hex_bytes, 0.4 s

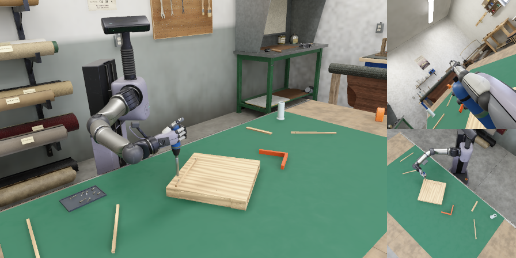R -81 393 1043, 27 -14 95, 96 -5 -28, 0, tips 56 80 67, 18 50 80, 4 45 78, -11 46 77. Base. Camera 654, -2 37 93, 100 4 0

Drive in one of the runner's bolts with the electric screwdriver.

7BB85783A7F979E85DFFF800800800800800800800800800800800800800800800
